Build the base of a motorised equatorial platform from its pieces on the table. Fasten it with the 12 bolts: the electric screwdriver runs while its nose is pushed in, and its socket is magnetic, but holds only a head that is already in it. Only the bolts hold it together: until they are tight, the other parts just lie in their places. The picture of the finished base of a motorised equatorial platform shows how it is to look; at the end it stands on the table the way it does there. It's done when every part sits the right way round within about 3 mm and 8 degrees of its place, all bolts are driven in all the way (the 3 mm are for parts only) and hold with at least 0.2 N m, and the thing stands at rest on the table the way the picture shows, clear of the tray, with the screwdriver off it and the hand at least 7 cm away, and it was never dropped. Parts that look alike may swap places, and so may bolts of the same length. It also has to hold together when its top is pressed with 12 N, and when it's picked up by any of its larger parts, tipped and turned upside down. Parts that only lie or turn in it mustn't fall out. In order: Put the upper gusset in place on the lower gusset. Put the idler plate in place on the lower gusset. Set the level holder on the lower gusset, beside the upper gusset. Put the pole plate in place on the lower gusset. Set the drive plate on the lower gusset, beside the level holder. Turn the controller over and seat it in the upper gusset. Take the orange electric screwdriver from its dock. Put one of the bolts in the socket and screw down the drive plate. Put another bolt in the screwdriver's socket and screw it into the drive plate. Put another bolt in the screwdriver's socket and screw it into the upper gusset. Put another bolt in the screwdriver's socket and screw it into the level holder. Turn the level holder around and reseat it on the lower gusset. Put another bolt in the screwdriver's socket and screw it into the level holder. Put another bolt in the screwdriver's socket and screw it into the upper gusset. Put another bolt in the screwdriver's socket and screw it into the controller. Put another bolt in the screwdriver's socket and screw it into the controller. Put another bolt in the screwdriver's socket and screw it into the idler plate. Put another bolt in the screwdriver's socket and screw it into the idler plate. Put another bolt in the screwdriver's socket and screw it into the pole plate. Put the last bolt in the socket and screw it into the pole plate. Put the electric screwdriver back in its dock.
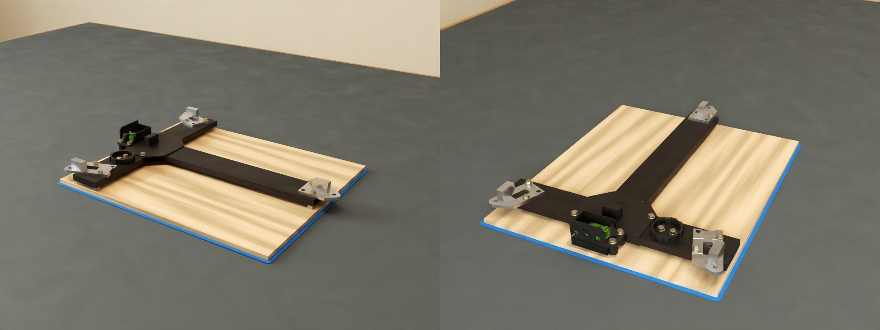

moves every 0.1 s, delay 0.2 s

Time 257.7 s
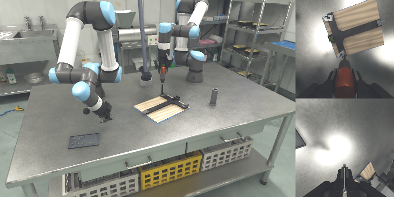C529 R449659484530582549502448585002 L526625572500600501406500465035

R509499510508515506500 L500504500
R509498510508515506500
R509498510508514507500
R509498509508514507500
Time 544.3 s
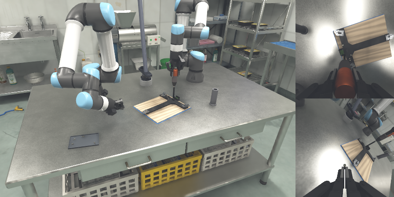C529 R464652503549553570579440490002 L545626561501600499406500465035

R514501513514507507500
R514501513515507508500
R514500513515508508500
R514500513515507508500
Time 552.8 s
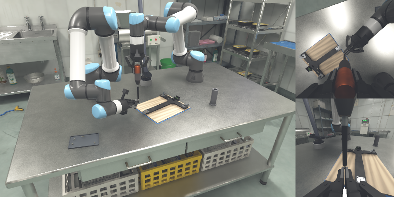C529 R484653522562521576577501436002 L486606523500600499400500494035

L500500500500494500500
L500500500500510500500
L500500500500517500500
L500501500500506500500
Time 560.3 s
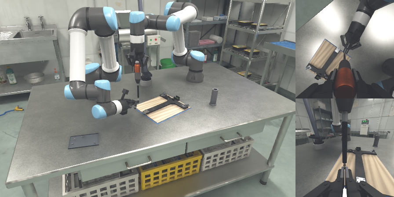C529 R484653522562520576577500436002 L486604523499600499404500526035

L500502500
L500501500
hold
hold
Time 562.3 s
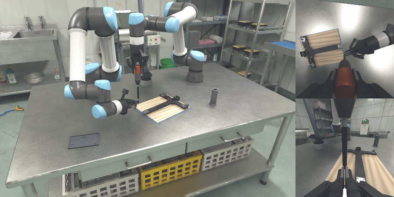C529 R484653522562520576577500437002 L486606523501600499410500456035

L500499500500501500500
L500499500500491500500
L500499500500496500500
L500499500500503500500
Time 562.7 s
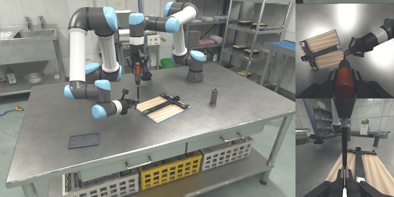C529 R484653522562520576577500436002 L486606523501600498406500466035

hold
hold
hold
hold
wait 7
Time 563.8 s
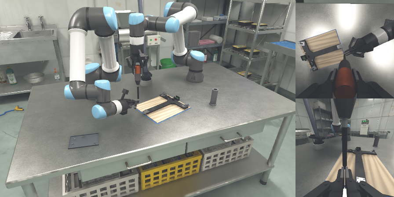C529 R484653522562520576577500436002 L486606523501600498407500464035

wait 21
R500501500500500501509
hold
R500500500 L500499500
hold
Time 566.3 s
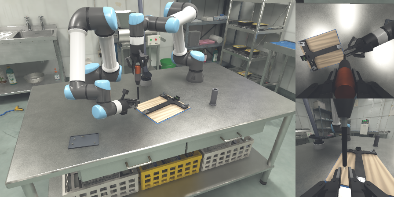C529 R484653522562521576577501436014 L486606523501600498407500464035

hold
hold
R499499499 L501498500
R495498494 L503492501
R488498487498500500500 L509489505
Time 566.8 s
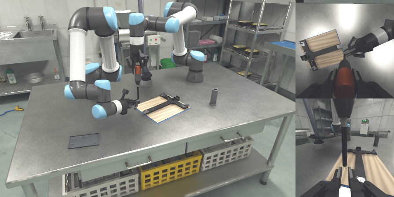C529 R484653522562521576577501436015 L486606523501600499407500464035

R479498480494498502500 L519492512
R472500475488496505496 L529498519
R467504471482495507500 L536499523
R464507469478494509500 L539499524
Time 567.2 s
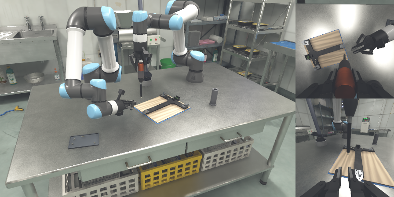C529 R477652515560527575578499438015 L492603527500600498407500465035

R462507468476493510500 L539498525
R461507468476493511500 L538498525
R461508467476494513500 L539498526
R463509467476496514500 L540498526
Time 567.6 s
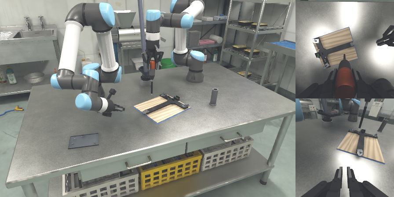C529 R461655501549557566584490447011 L509603538500600498407499465035

R463509467475498515503 L539499526
R462509467475499515500 L538500526
R462508468475500516494 L538499526
R461506468475501517500 L537498526
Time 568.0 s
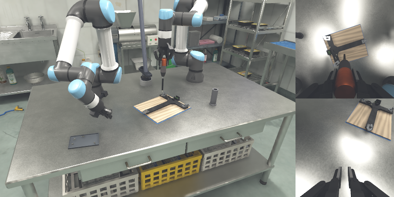C529 R444659487532585542588490454014 L527603549500600498407499465035

R461504467475502517500 L535498526
R461505467476504517500 L531501523
R461506468475506518500 L522508515
R464505469476507517500 L512515506
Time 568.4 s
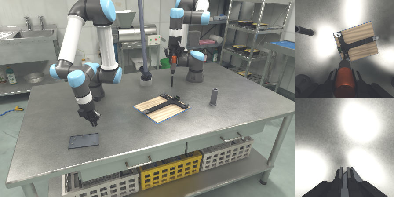C529 R426662472510599509589495455008 L543603561500600498407499465035

R465503471478506516500 L505519501
R469502476481505514500 L502520500
R478502483485504510500 L501520500
R488502490490503506500 L500520500
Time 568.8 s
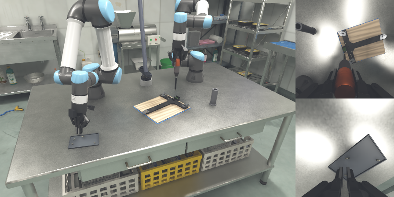C529 R410664459486596477585500448008 L548611564500600499407500464035

R495502496 L499517500
L500513500
R500500500499500501500 L500506500
R500500500 L500501499
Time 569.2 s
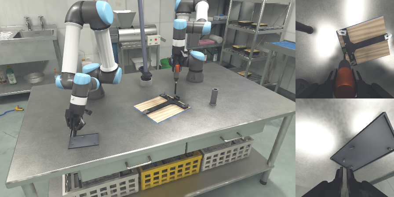C529 R406664455479592467583499445008 L548619564501600499407500464035

hold
L500499500
hold
hold
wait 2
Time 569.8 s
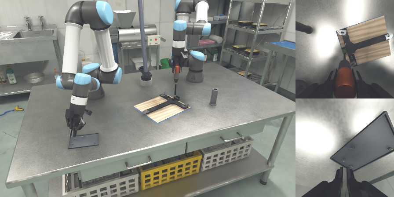C529 R406664455478591466583500445008 L548621564500600499407500464035

hold
hold
hold
hold
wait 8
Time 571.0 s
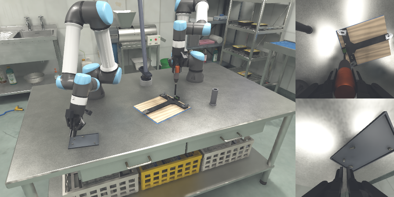C529 R406664455478591466583500445008 L548620564500600499407500464035

hold
hold
hold
hold
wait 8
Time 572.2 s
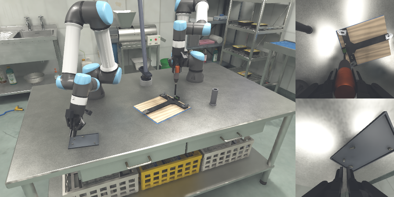C529 R406664455478591466583500445008 L548621564500600499407500464035

hold
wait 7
R499501499
R499505499 L500500500
R498508499 L500502499
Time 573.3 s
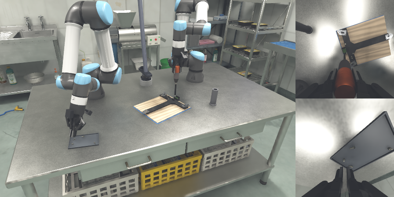C529 R406664455478591466583500445008 L548621564500600499407500464035

R498509499 L500502499
R499509499 L500502500
R500509499 L500502501
R500506500 L500502500
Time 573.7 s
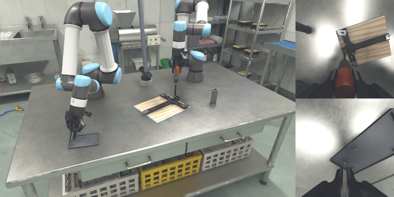C529 R405667455478591466583500445008 L548621563500600499407500464035

R500503500 L500501500
R500501500500500500503 L500501500
R500501500500500500503 L500501500
R500501500500500500491
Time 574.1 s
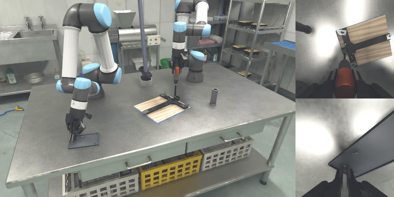C529 R405670454478591466583500445008 L548623563500600499407500464035

hold
L500499500
hold
hold
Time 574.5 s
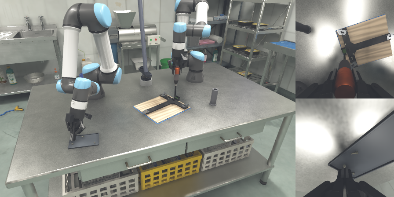C529 R405670454478591466583500445001 L548623563500600499407500464035

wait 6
R500500500
R500494500 L500501500
R500486501 L500503500
R508482507504501498500 L500504500
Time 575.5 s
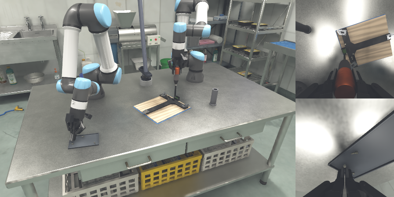C529 R405670454478591466583500445002 L548623563500600499407500464035

R518482515508501495500 L500504500
R527487523511501492500 L500504500
R533493528514501490500
R536495531515501489500 L500503501
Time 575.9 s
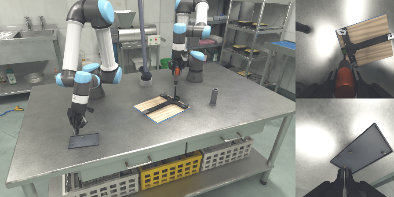C529 R410662459482594473583500444002 L548625563500600499407500464035

R538496532516501488500
R538496532516501488500
R538496532516501488500 L500503500
R538495532516501488500
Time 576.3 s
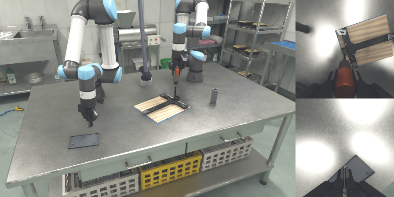C529 R426660473497600494582499442002 L548625563500600498407500464035

R538495532517501488500
R537495532516502488500
R537495532516502488500
R537496531516501488500
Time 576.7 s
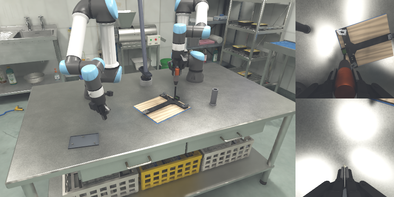C529 R443658487514598517580499441002 L548625563501600499407500464035

R537495531516501488500 L500504500
R537495531516501487500
R537495531516502488500
R537495531516502488500
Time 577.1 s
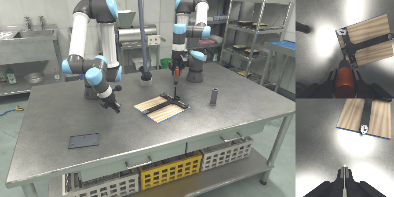C529 R459656501530588538579499439002 L548625563501600499407500464035

R536495530515501488500
R531496525513501490500
R525497520511501492500
R521497517509501492500 L500504501
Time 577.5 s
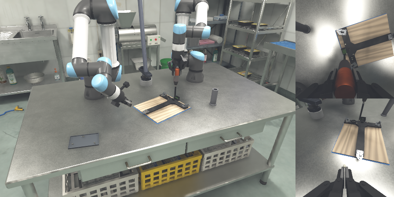C529 R475654514544571555578500437002 L548625563501600499407500464035

R517498515508501493500
R511499509505501496500
hold
hold
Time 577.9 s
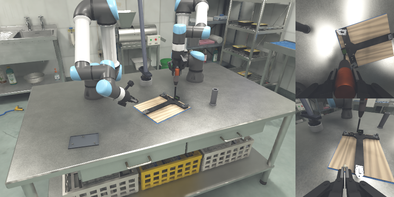C529 R483652521551559563577501437002 L548625563501600499407500464035

hold
R500500500
L500504500
hold
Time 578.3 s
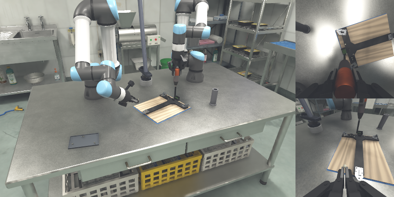C529 R484652521551559563577501436002 L548625563501600499407500464035

hold
hold
hold
hold
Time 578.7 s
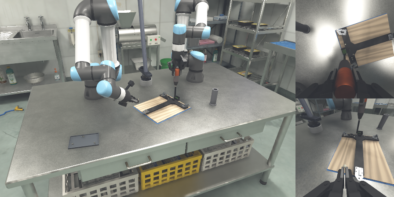C529 R484652521551559563577501436002 L548626563501600499407500464035

hold
hold
hold
hold
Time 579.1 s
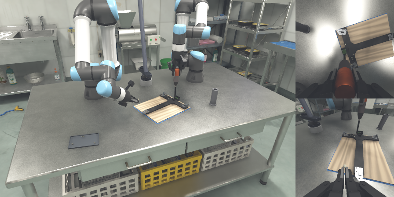C529 R484652521551559563577501436002 L548626563501600499407500464035

hold
hold
hold
hold
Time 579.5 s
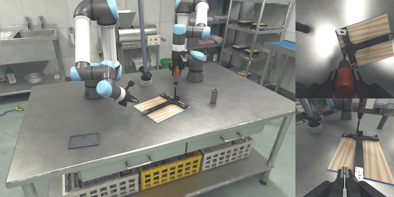C529 R484652521551559563577501436002 L548626563501600499407500464035

hold
hold
hold
hold
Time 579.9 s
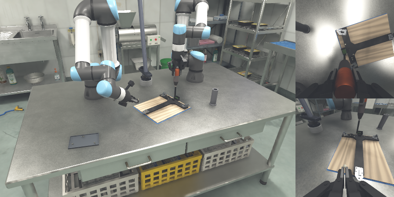C529 R484652521551559563577501436002 L548626563501600499407500464035

hold
hold
hold
hold
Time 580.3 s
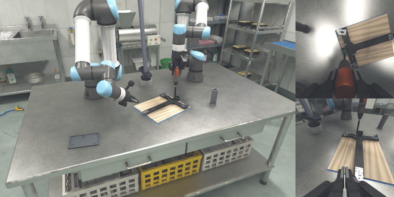C529 R484652521551559563577501436002 L548626563501600499407500464035

hold
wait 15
L500499501
L499492501
L499482499
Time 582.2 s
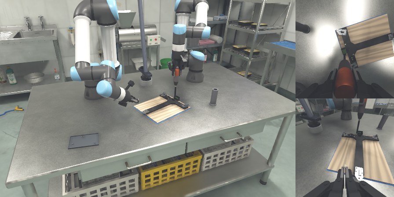C529 R484652521551559563577501436002 L548626563501600499407500464035

L498470497500501500500
L487470489500504500500
L472477480501508500500
L464484476501511500500
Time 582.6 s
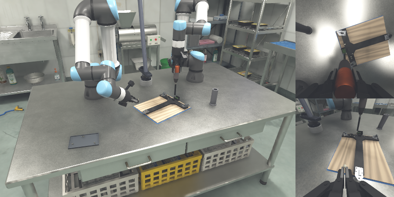C529 R484652521551559563577501436002 L547618563501600498406500465035

L461488475500512500500
L460489474500512501500
L458489474500512501500
L458488475499512501500
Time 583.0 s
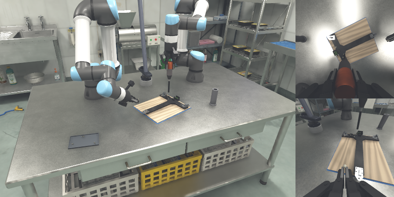C529 R484652521551559563577501436002 L535611555501600499403501477035

L458486475499512501500
L460486475500511501500
L461488475500511501500
L461489475500512501500
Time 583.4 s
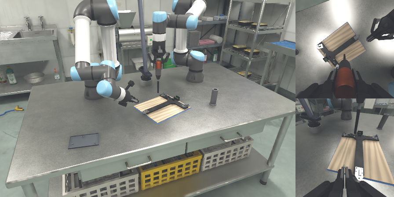C529 R484652521551559563577501436002 L514605542501600499400501498035

L461489476500512501500
L464490478499510501500
L468492480499509501500
L478497485500507500500
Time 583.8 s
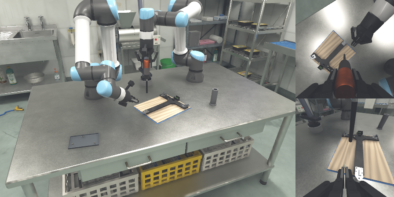C529 R484652521551559563577501436002 L497600531500600499401500515035

L487502490500505500500
L494503495
hold
hold
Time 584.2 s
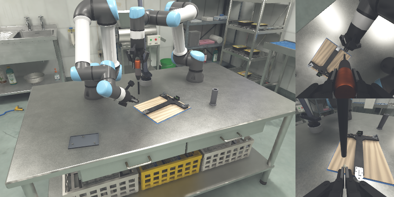C529 R484652521551559563577501436002 L486599524500600499404500526035

hold
hold
hold
hold
hold
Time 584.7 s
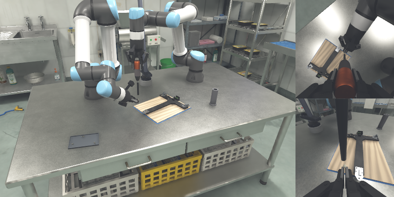C529 R484652521551559563577501436002 L486600524500600499404500527035

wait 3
L500501499
L500506498
L500510498
L500511498
L500509499
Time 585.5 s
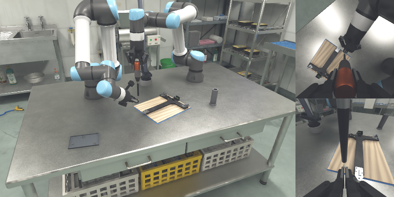C529 R484652521551559563577501436002 L486601524500600499404500527035

L500506500
L500503500
hold
R500499500
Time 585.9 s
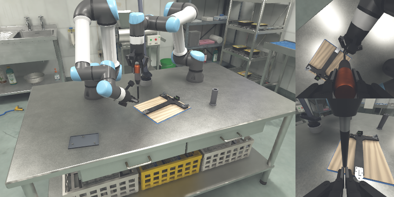C529 R484652521551559563577501436002 L486606523500600499404500527035

hold
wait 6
L500500500500499500500
L500500500500485500500
L500500500500466500500
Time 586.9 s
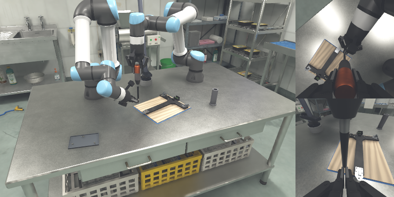C529 R484652521551559563577501436002 L486606523499600499404500526035

L500500500500456500500
L500500500500456500500
L500500500500467500500
L500499500500485500500
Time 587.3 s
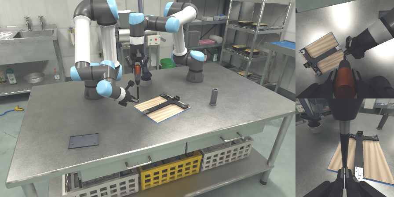C529 R484652521551559563577501436001 L486606523500600499403500475035

L500499500500504500500
L500499500500517500500
hold
L500500500500496500500
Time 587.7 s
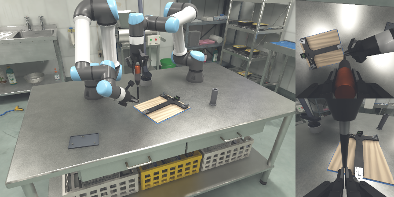C529 R484652521551559563577501436002 L486606523501600499407500462035

L500500500500491500500
L500500500500499500500
L500499500500503500500
hold
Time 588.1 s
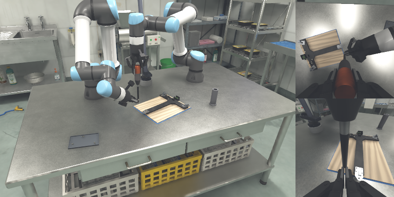C529 R484652521551559563577501436002 L486606523501600499407500462035

hold
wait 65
L500500500500502500500
L500500500500506500500
hold
